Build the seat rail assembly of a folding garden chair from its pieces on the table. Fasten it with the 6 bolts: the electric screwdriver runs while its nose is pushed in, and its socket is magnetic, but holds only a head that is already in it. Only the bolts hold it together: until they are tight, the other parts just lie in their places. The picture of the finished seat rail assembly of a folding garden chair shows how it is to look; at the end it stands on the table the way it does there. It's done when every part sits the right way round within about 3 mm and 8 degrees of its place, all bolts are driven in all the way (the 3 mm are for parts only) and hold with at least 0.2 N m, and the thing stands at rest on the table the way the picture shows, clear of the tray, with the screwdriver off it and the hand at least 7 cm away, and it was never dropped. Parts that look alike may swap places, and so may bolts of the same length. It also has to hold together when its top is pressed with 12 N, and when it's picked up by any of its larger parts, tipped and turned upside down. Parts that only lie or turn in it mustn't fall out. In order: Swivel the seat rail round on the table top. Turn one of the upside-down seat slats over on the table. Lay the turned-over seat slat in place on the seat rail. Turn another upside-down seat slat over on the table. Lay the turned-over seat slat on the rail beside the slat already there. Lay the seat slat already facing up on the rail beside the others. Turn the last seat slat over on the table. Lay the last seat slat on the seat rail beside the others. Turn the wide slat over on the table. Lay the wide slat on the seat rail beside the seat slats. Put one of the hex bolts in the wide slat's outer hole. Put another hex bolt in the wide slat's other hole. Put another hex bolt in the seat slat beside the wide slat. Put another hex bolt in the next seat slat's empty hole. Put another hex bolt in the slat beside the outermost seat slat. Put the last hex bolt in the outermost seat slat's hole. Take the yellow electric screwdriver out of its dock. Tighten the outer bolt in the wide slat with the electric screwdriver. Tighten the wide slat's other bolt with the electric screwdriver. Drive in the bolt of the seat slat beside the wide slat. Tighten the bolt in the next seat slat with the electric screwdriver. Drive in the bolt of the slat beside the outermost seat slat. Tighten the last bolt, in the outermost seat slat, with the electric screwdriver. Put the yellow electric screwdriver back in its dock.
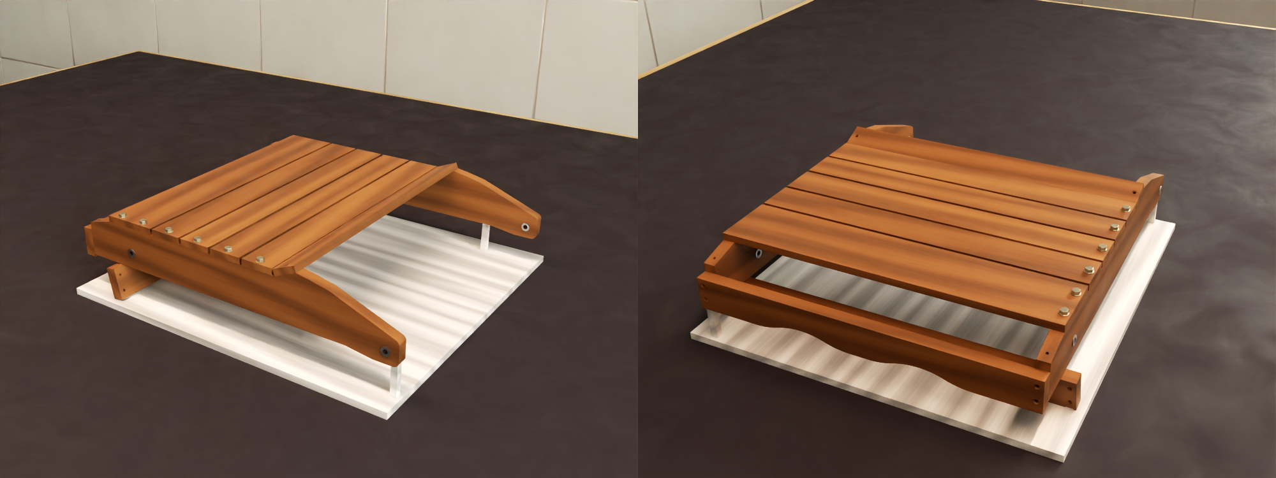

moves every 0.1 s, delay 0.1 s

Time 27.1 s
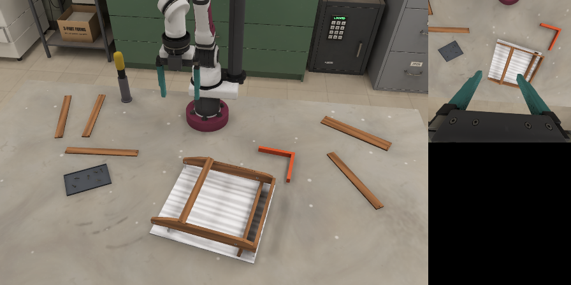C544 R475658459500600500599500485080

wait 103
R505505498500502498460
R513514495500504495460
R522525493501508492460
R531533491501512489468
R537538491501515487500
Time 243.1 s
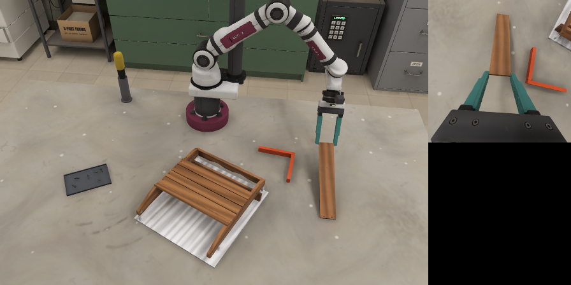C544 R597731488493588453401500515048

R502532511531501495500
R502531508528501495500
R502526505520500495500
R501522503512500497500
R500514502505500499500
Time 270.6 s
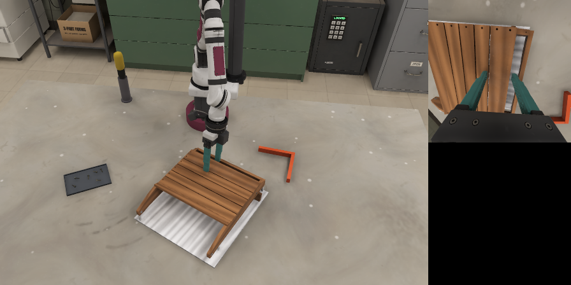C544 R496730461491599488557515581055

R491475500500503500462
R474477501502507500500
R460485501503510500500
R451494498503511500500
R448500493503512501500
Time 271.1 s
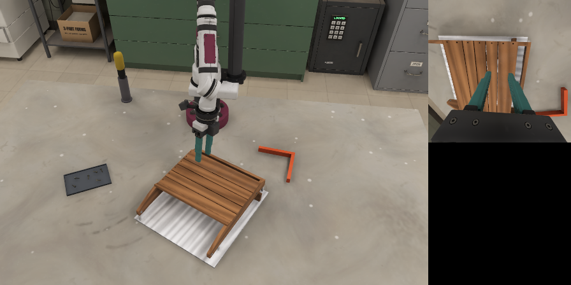C544 R486720462491599491564513576031

R447501490503512501500
R447501488503511500500
R447501488502510500500
R447502489501510500500
R447503490501510500500
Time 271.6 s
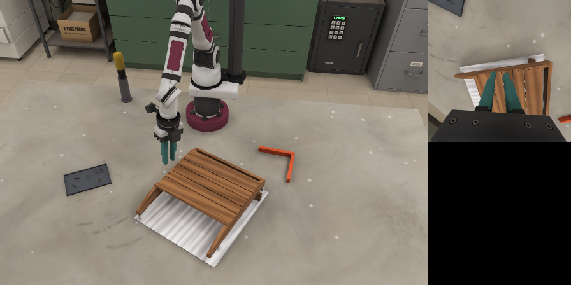C544 R459720456492600498578507562017

R447505491501509499500
R446506493501508499500
R446507494500508499500
R447510495500507500500
R447513496500507500500
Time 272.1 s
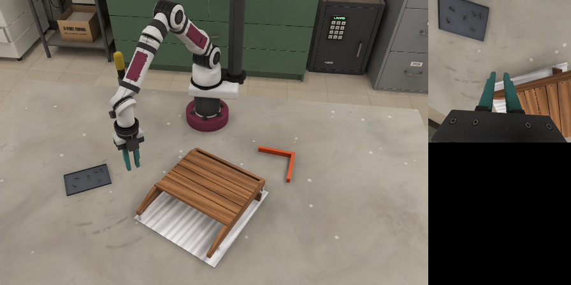C544 R431723452496600501587503549017

R447515496500507500500
R447517498499506499500
R449519500499505499500
R456517502499505500500
R466514503499504500500
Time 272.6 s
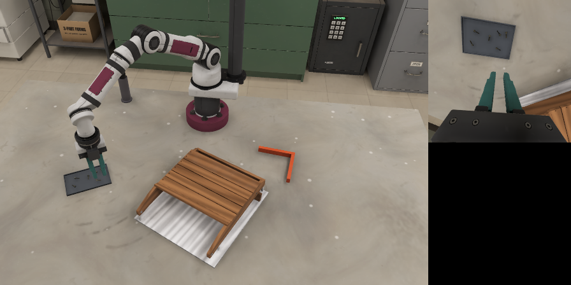C544 R404731451500600502592499539017

R478510503499503501500
hold
R497501500
hold
hold
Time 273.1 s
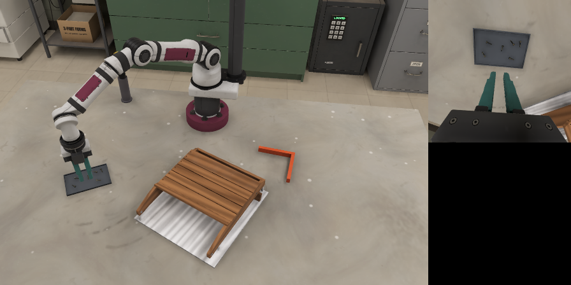C544 R394735452500600501594500535017

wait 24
R499501501
R496505509500503500500
R493511520500507500500
R491515531500512500500
R490517535500513500500
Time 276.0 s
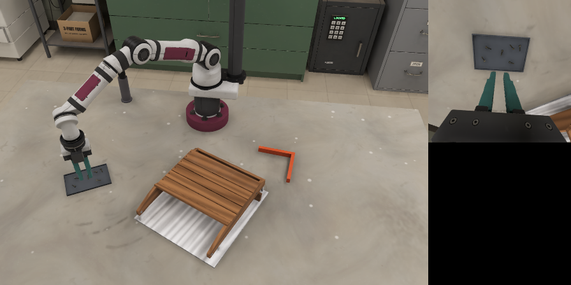C544 R392737456499600501595500531017

R492519528500510500500
R496518516500506500500
R499511508
hold
R500500500
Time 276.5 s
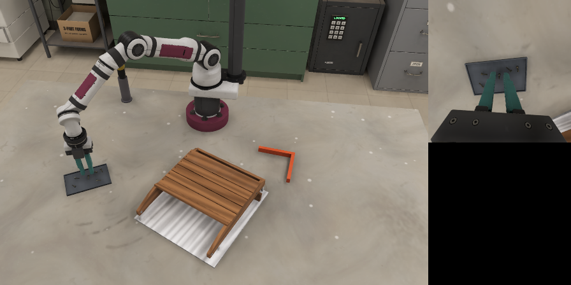C544 R389746468500600500599500516017

hold
hold
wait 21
R500500500500501500492
R500502500
R499504499500500500500
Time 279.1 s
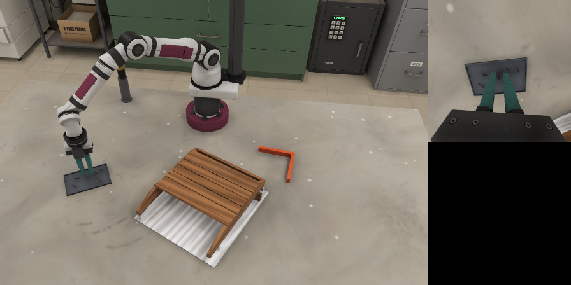C544 R389746468500600500599500515009

R499504499
R500504500
R500504500
R500504500
R500503500
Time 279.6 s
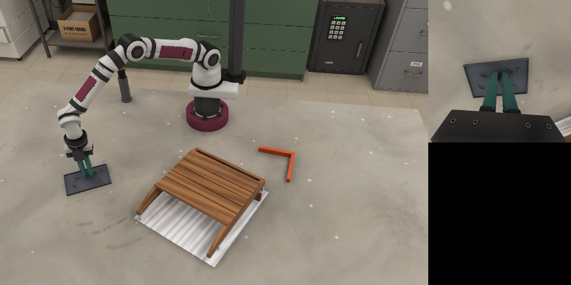C544 R389748468500600500599500515009

R500503500
R500503500
R500503500
R500503500
R500500500
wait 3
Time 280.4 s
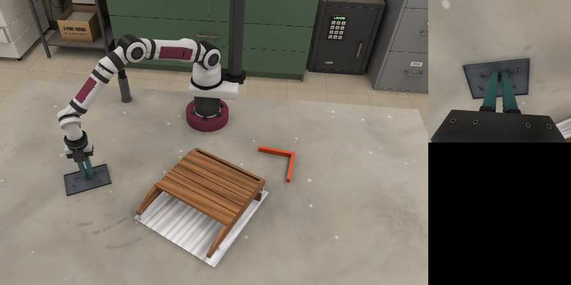C544 R389749468500600500599500515009

hold
hold
R500500500500500500491
hold
R500500500
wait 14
R501497500
R502486501500501499500
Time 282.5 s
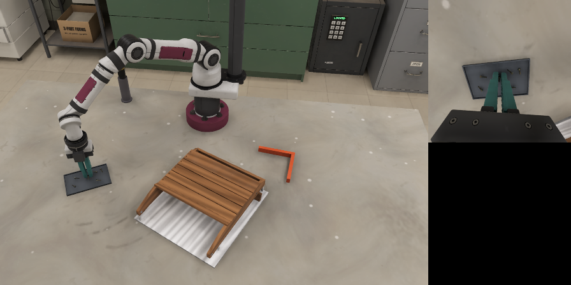C544 R389749468500600500599500515006

R508476502501504496500
R524477505502513489500
R540484507503522483500
R547489507505527479500
R549489506506528477500
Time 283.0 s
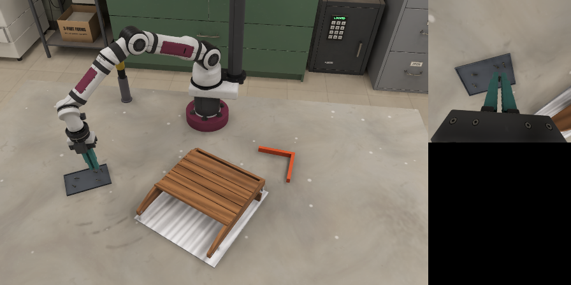C544 R398740470513599501599487497006

R549487503507527476500
R549485501507526476500
R549484501508526475500
R549483502509526475500
R548484502510525474500
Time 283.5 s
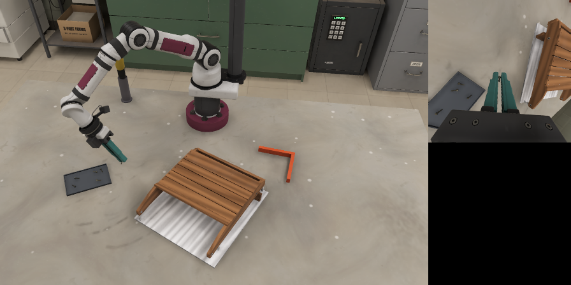C544 R423734473551586497574455449006

R547485502511523474500
R545486502511523474500
R544486503512523474500
R543487504513522474500
R542488504513522474500
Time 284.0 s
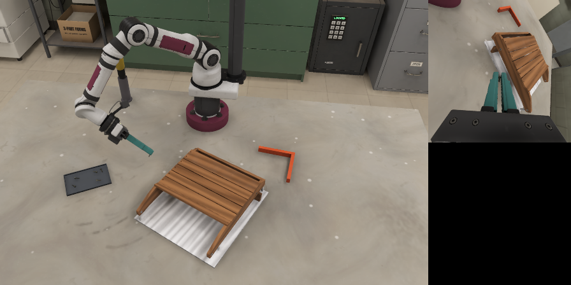C544 R448727475579558483521447417006

R540490506514522475500
R538490506515522476500
R536489505516521476500
R533489505516520476500
R528494504515518478500
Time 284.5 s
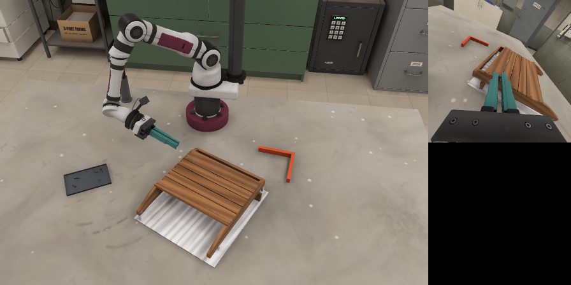C544 R470721478587529459466474410006

R522502503513515482500
R513512502508508489500
R504517501504503496500
R500512500
hold
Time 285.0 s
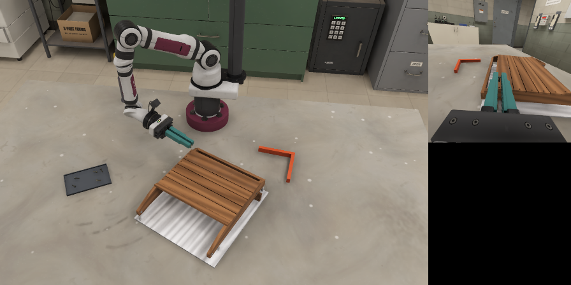C544 R480724480582515445444502417006

hold
hold
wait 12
R500501500
R500502499
R500504499
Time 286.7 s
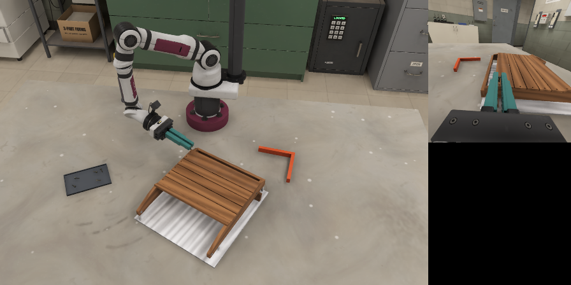C544 R480725480582516445444503417006

R500504499
R500503500
R500502500
R500502500
R500503500
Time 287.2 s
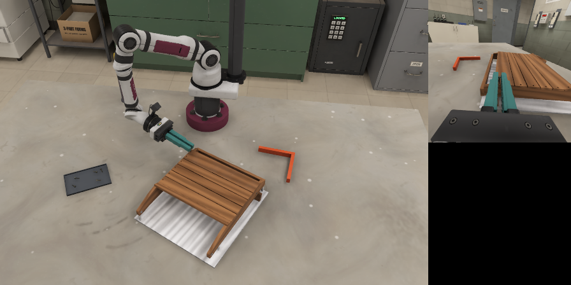C544 R480727480582516445444503417006

R500503500
R500503500
R500500500
hold
hold
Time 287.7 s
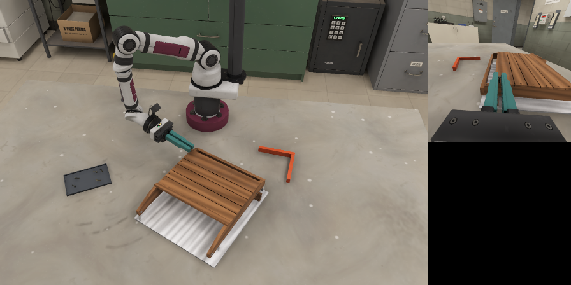C544 R480727480582516445444503417006

hold
hold
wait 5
R499500500
hold
hold
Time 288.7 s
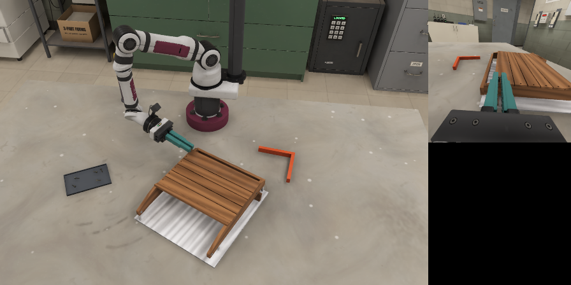C544 R479727480582516445444503417006

hold
R500501500
hold
R500502500
R500502500
R500502500
hold
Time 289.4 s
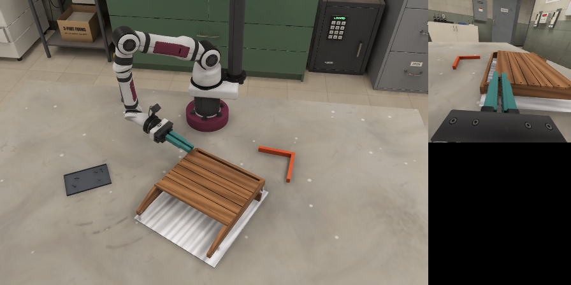C544 R479728480582516445444503417006

R500501500
R500502500
hold
hold
hold
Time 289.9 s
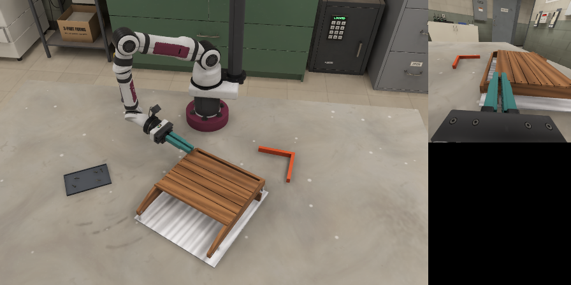C544 R479729480582516445444503417006

hold
hold
hold
R500500500500500500514
R500500500500500500508
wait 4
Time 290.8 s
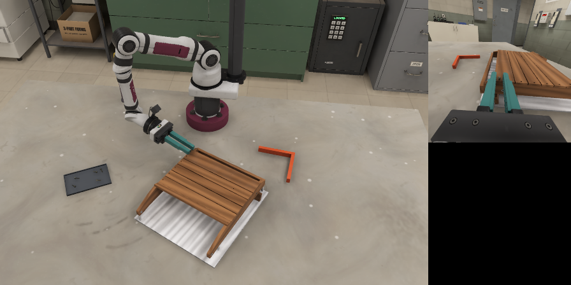C544 R479729480582516445444503417014

hold
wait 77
R500500500500500500504
R498492499500499500500
R495481499500498500500
R483483495501494503500
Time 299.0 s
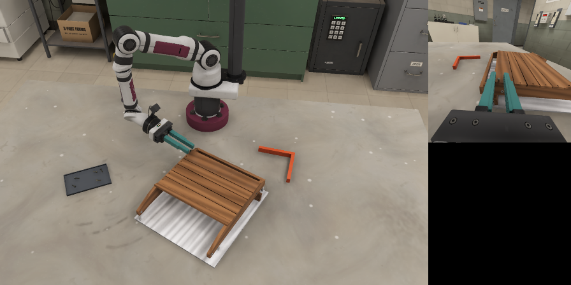C544 R479726479582516446445503417018

R466495489503489506500
R454504485506486509500
R449508484508486511500
R448509483511487514500
R447508483513489517500
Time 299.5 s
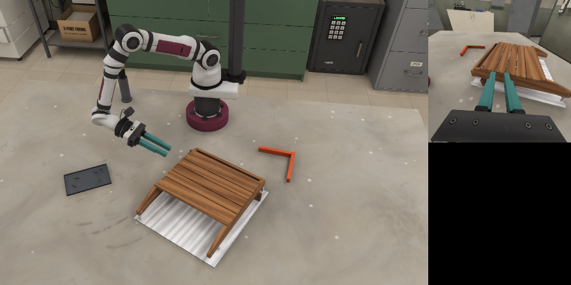C544 R458725473588533467464505407018

R446508484514493520500
R444511486515496523500
R442514487515499526500
R441515488515502528500
R440517489513504530500
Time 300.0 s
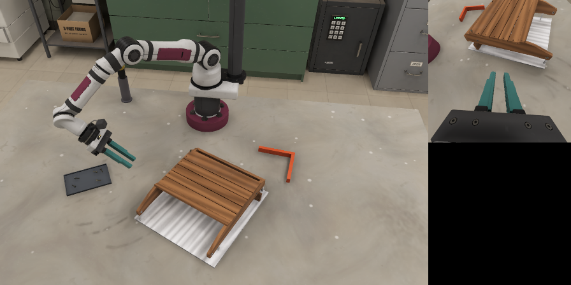C544 R429730464570571490469518406018

R439518491511505531500
R437517491509506531500
R437516491506507531500
R439514490503508529500
R443512488501507527500
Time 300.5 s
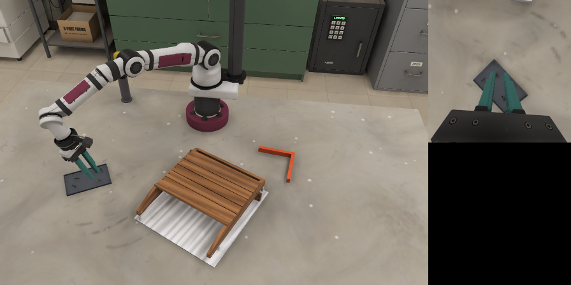C544 R398738459524597500451512413018

R457515490500505521500
R477521494500502512500
R491518497
R497509498499500502500
hold
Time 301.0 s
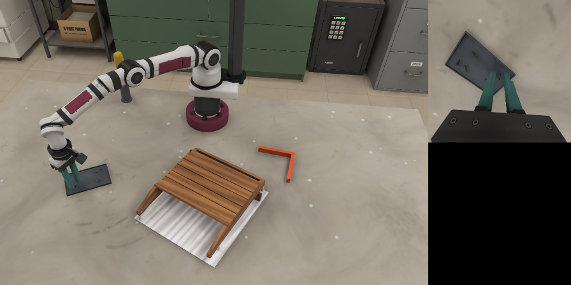C544 R384746456501600500445500416018

hold
hold
hold
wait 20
R500502501500502500492
R500504501500504500500
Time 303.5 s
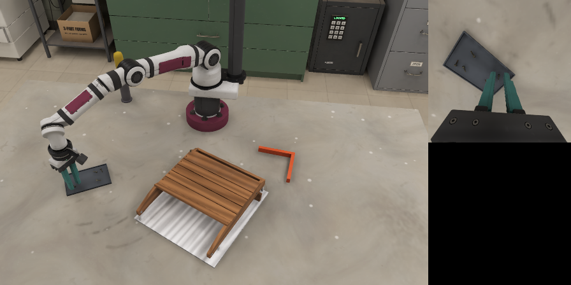C544 R384746455500600499445499417018

R499505500500504500500
R499505500
R500505501
R500503500
R500502500
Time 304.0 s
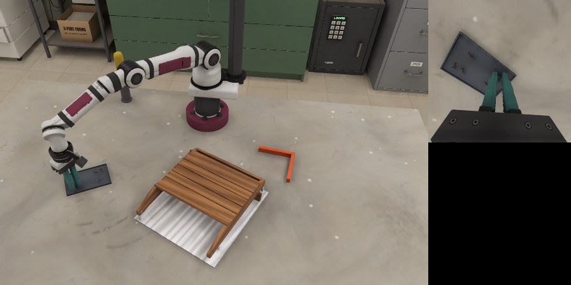C544 R384749456500600499441499419010

R500502500
R500503500
R500503500
R500500500
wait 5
R500500500500500500490
hold
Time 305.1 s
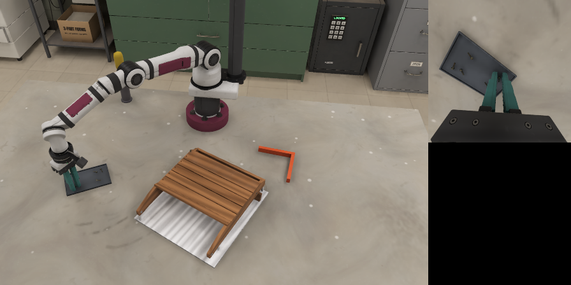C544 R384749456500600499441499419010

hold
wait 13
R500498500
R501488501
R505479502500499498500
R523478504500497490500
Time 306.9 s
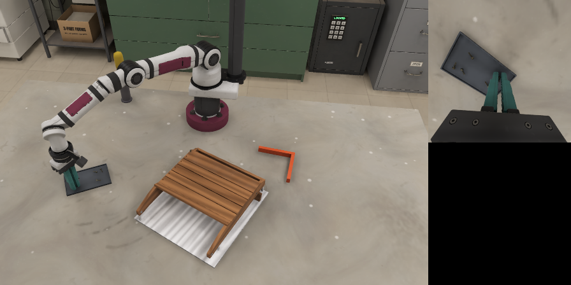C544 R384747456500600499441499419006

R541482507500495481500
R552485507498494475500
R557486505496493473500
R558484503494493472500
R557481502493494471500
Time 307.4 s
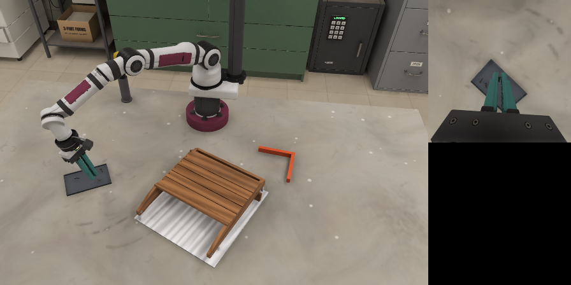C544 R404738459531595497451513414006

R556480503490495471500
R556481505488495472500
R555482506486497473500
R555483508485499473500
R553485510484502475500
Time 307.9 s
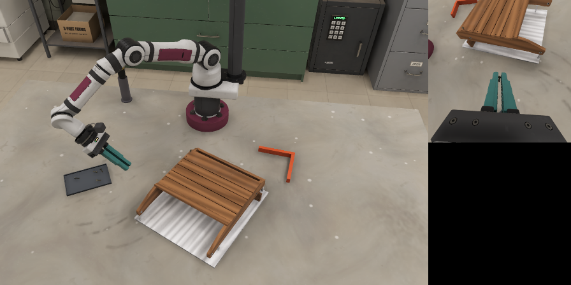C544 R432728461572568486467517407006

R552486511485505478500
R550488513486507481500
R549488514487510484500
R547487514489512486500
R544488514491512488500
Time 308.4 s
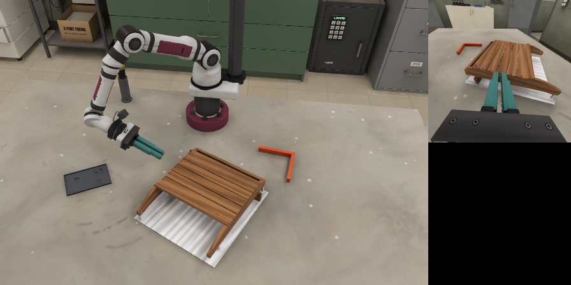C544 R459722468587532463460504409006

R536495512494511491500
R526504509497509494500
R515513506
R506517503499501499500
R501512500
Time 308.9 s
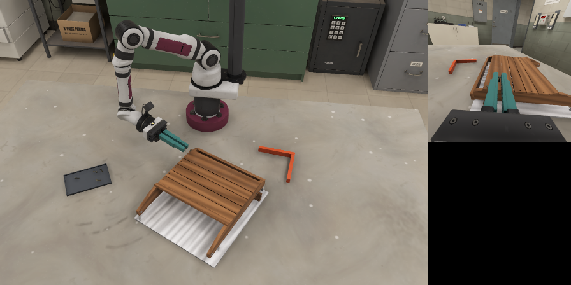C544 R476722474582515445444503417006

hold
hold
hold
hold
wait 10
R500502500
